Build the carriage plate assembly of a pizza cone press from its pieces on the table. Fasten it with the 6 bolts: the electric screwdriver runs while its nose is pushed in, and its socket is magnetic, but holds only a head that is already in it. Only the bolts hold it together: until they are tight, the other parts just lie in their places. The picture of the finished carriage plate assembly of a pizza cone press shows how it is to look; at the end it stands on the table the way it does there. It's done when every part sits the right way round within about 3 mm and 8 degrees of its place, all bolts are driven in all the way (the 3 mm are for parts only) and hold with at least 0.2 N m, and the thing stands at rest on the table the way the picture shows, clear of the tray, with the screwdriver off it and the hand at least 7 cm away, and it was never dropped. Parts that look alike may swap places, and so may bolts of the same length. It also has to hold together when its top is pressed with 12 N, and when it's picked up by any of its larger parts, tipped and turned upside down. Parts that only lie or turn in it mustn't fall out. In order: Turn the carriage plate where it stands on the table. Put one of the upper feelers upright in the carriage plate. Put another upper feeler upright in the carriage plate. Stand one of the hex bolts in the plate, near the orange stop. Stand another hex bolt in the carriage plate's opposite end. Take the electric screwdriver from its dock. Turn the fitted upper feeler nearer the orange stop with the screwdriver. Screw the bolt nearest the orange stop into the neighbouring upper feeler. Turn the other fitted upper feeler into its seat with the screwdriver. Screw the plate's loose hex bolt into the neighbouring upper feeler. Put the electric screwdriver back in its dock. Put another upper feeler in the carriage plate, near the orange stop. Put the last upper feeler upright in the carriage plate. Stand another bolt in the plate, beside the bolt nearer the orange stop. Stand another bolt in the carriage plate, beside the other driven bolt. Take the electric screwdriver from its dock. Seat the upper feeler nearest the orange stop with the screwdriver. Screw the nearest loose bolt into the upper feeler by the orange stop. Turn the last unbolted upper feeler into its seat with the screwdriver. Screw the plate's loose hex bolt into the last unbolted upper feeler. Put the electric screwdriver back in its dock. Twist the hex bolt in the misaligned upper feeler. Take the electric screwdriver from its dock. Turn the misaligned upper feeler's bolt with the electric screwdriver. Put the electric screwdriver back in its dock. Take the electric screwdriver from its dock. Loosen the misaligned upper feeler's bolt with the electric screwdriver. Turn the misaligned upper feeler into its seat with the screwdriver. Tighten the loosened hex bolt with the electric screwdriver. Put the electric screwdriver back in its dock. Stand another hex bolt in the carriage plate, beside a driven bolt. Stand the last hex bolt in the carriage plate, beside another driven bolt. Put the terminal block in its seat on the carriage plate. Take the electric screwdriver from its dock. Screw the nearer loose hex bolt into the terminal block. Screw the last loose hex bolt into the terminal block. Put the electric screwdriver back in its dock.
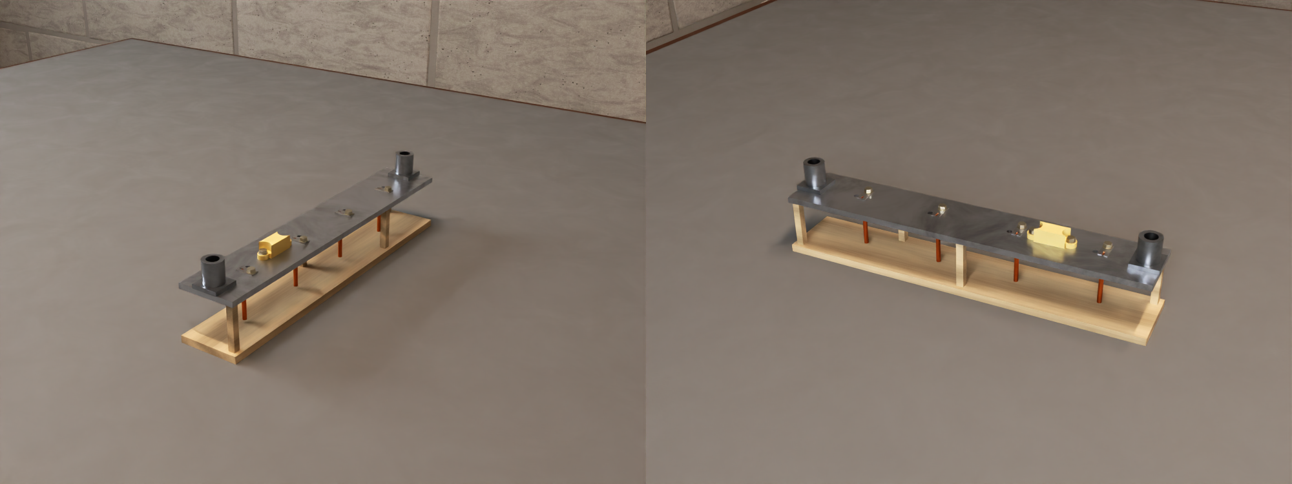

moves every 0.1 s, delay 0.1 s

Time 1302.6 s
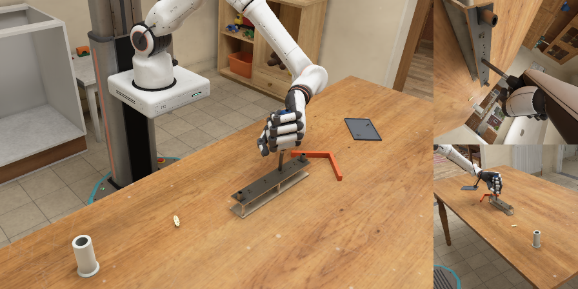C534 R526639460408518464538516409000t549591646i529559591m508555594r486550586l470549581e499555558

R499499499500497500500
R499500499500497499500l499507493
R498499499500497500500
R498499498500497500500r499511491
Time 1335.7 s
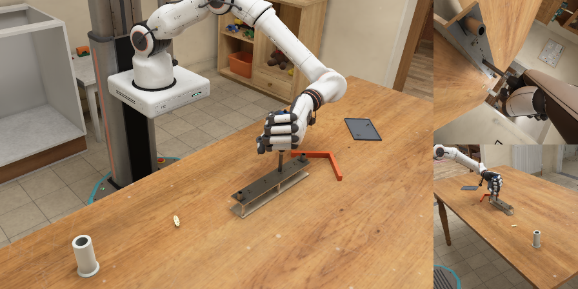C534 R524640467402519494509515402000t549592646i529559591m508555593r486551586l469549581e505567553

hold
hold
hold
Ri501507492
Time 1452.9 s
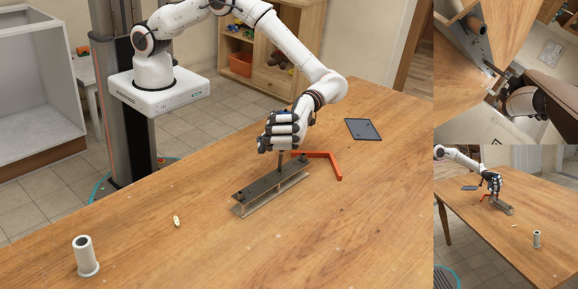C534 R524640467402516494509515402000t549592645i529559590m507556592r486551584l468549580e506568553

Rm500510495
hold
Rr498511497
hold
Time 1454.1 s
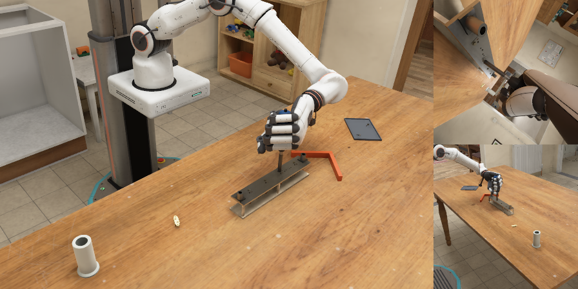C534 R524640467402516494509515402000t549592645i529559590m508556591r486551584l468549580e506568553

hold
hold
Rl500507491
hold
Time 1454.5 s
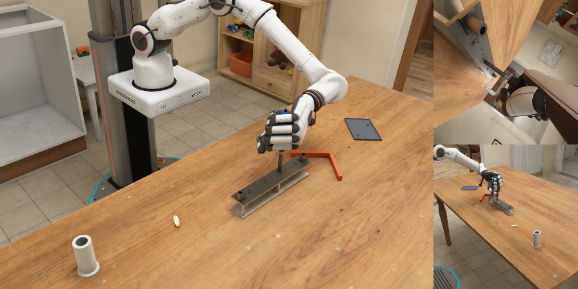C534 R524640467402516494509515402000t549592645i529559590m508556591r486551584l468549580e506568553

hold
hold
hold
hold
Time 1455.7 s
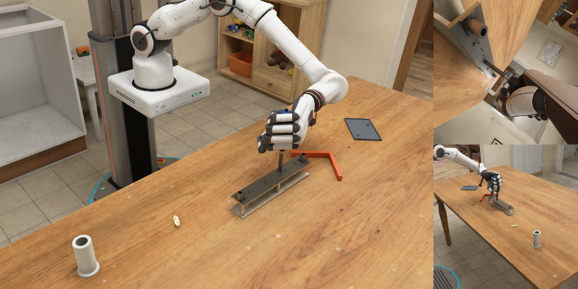C534 R525640467401516494509514401000t549592645i529559590m508556591r486551584l469549580e506568553

R499499501
hold
R499498499500500500500
Rl500507491
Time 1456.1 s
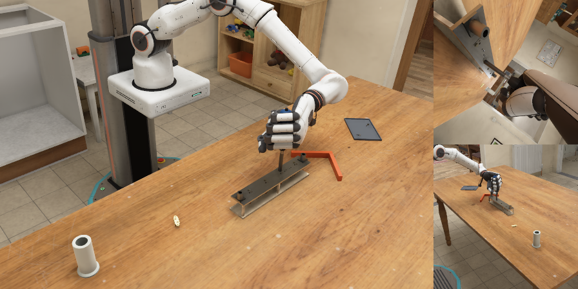C534 R525640468401516494509514401000t549592645i529559590m508556591r486551584l469549580e506568553

R498499500
hold
hold
hold
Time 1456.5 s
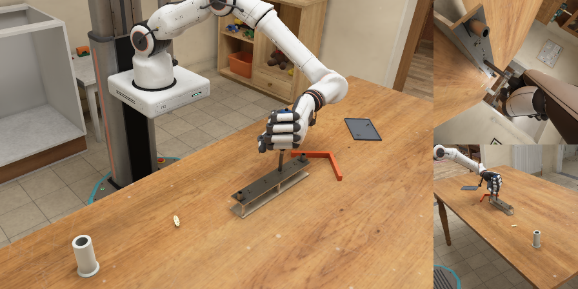C534 R525640468401515493509514401000t549592645i529559590m508556591r486551584l468549580e506568553

hold
Rr499511498
hold
hold
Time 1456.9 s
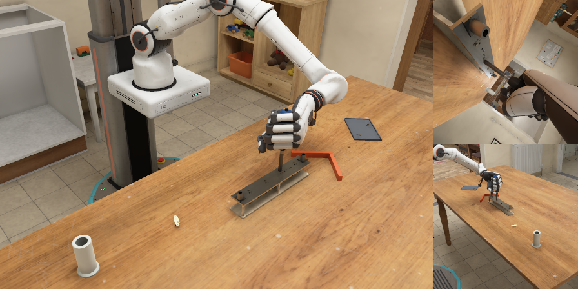C534 R525640468401515493509514401000t549592645i529559590m508556591r486551584l468549580e506568553

hold
hold
Rr498511497
R498499499500500499500
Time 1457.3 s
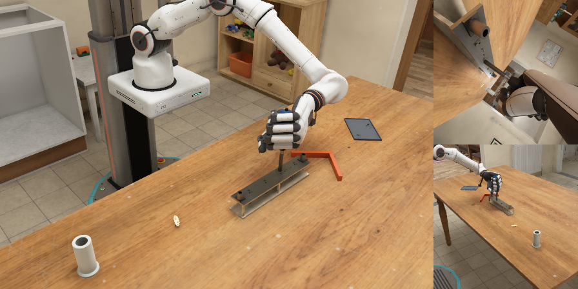C534 R525640468401515493509514401000t549592645i529559590m508556591r487551585l469549580e506568553

R498500498
R498499498
hold
R499499500
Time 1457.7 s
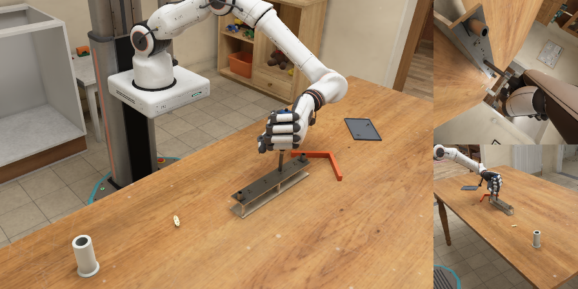C534 R525640467402516493510515402000t549592645i529559590m508556591r486551585l468549580e506567553

hold
R498499501
R498499500500501499500
R498499500m499510495
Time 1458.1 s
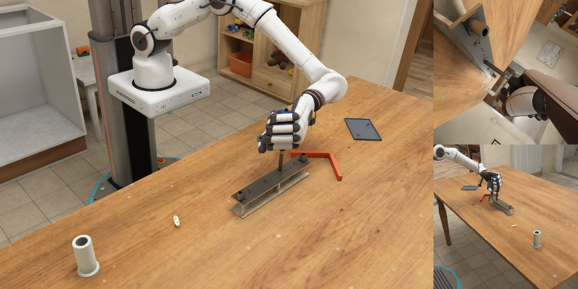C534 R525640467402516493509515402000t549592645i529559590m508556591r486551585l468549580e506567553

R498499500
R498499500
hold
R498499499
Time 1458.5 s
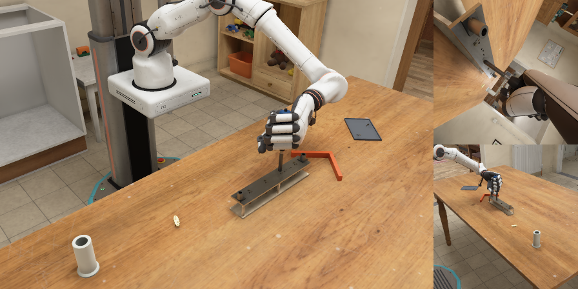C534 R525640467402517494509515402000t549592645i529559590m507556591r486551585l468549580e506567553

Rr499511496
R499500499
hold
R499499500
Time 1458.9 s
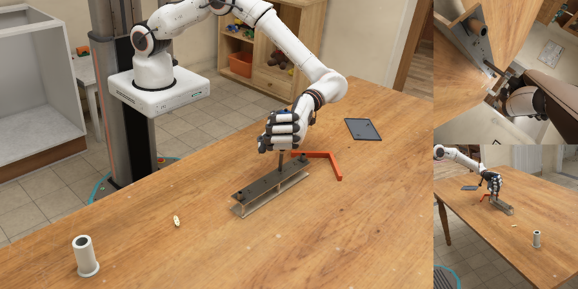C534 R525640467402517493509516402000t549592645i529559590m507556591r486551584l468549580e506567553

hold
hold
Rr498511497
hold
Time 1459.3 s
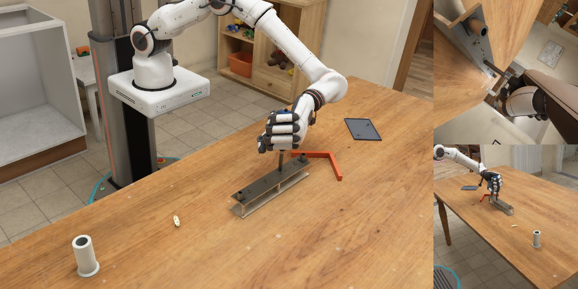C534 R525640467402517493509516402000t549592645i529559590m507556591r486551584l468549580e506567553

hold
Rl500506491
hold
Ri500501496m500510495
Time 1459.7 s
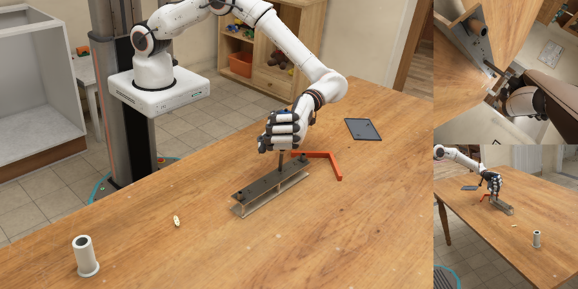C534 R525640467402517493509516402000t549592645i529559590m507556591r486551584l468549580e506567553

hold
hold
hold
hold
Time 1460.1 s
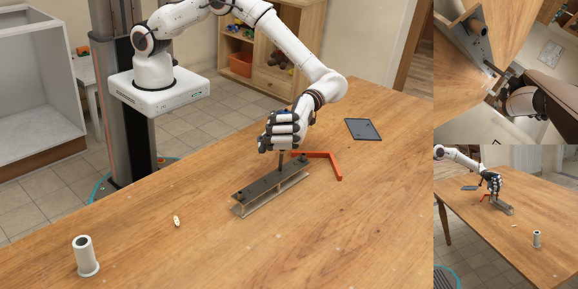C534 R525640467402517493509516402000t549592645i529559590m508556591r486551584l468549580e506567553

hold
hold
hold
hold
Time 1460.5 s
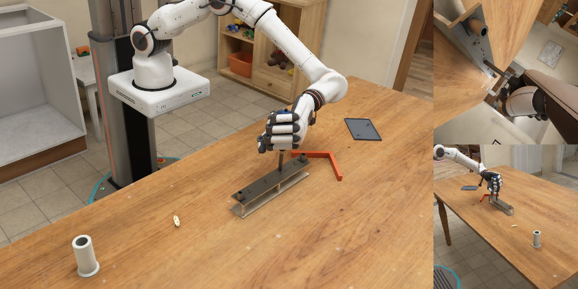C534 R525640467402517493509516402000t549592645i529559590m508556591r486551584l468549580e506567553

Rm500511496
Rl500507491
hold
hold
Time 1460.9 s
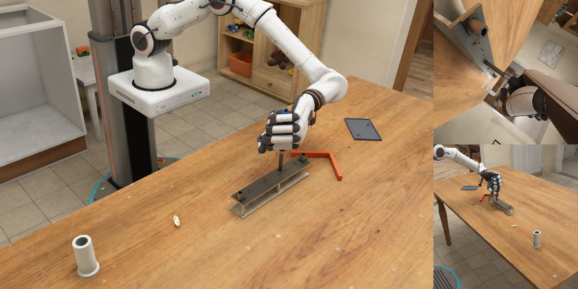C534 R525640467402517493509516402000t549592645i529559590m508556592r486551584l468549580e506567553

hold
hold
hold
hold
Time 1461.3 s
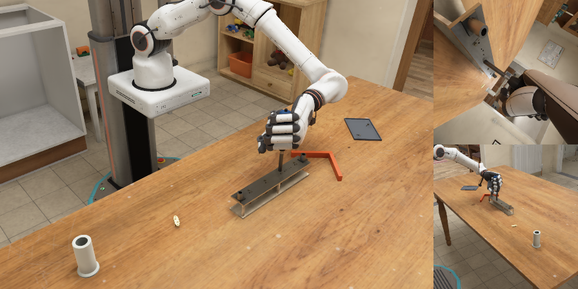C534 R525640467402517493509516402000t549592645i529559590m508556592r486551584l468549580e506567553

hold
Rl501507491
Rm499510495
Ri500501497
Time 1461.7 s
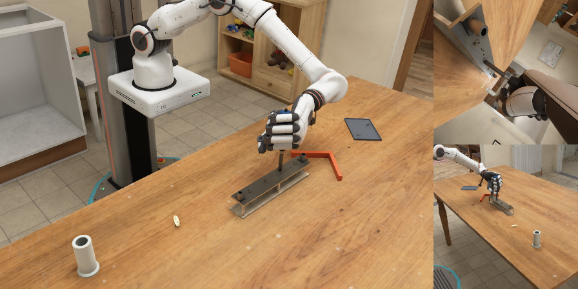C534 R525640467402517493509516402000t549592645i529559590m508556592r486551584l468549580e506567553

hold
hold
hold
hold
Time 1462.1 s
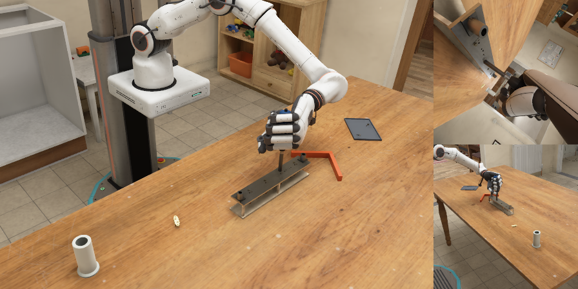C534 R525640467402517493509516402000t549592645i529559590m508556591r486551584l469549580e506567553

hold
Rl500506491
hold
hold
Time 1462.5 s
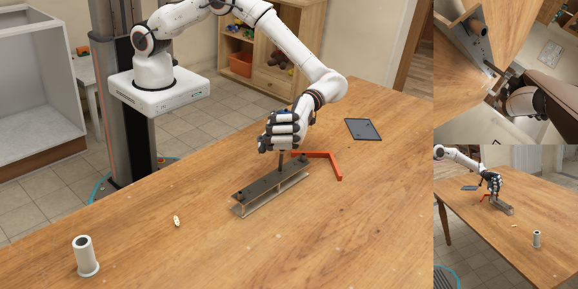C534 R525640467402517493509516402000t549592645i529559590m508556591r486551584l468549580e506567553

R498500501
R498500502i499501497
R498499502
R499499501500500500500
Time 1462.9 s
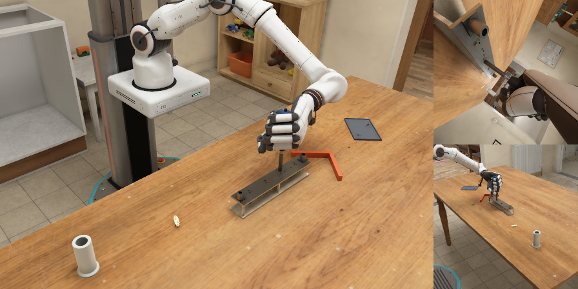C534 R524640467402517494509515402000t549592645i529559590m508556591r486551584l468549580e506567553

hold
Ri500501496
hold
Rl500507491
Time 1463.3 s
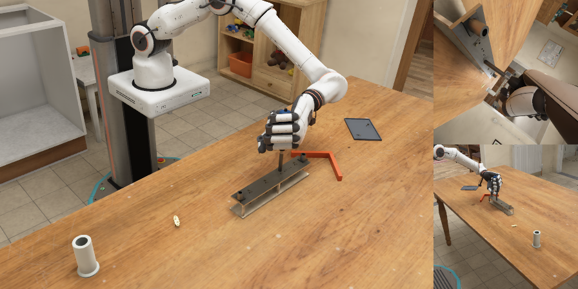C534 R525640467402517494509515402000t549592645i529560590m508556591r486551584l468549580e506567553

hold
hold
R498499501501500499500
hold
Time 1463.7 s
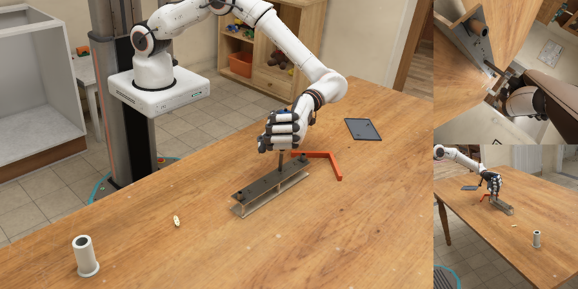C534 R525640467402517494509515402000t549592645i529560590m508556591r486551584l468549580e506567553

R499499501
R500499501501500500500
hold
hold
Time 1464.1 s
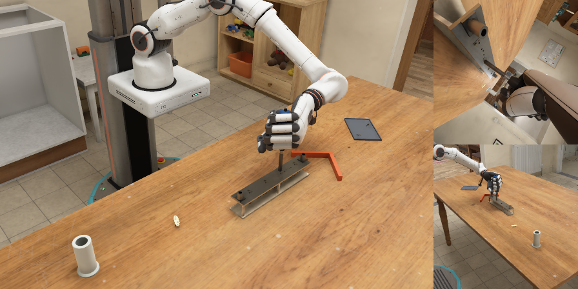C534 R524640468402517494508516402000t549592645i529560590m508556591r486551584l468549580e506567553

Rm500510495r499511498
hold
hold
hold
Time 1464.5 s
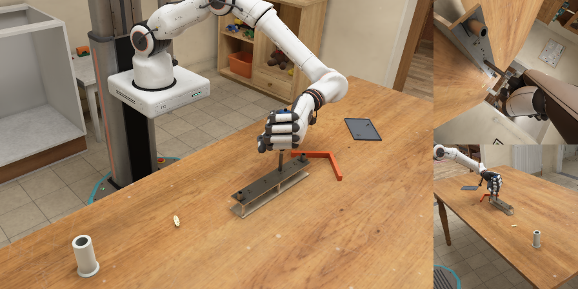C534 R524640468402517495508516402000t549592645i529560590m508556591r487551585l468549580e506567553

R499499500
R499499499r498511497
Ri500500496
Rl501507491
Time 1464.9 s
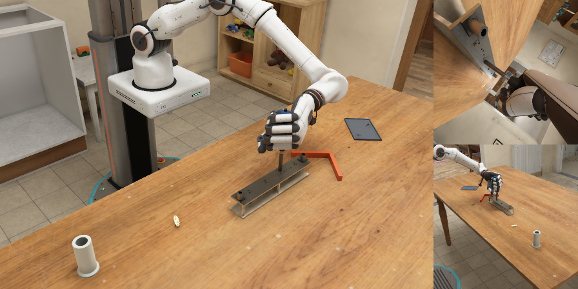C534 R524640467402517495508516402000t549592645i529560590m508556591r486551585l468549580e506567553

hold
hold
hold
R499499500500499499500l500507491
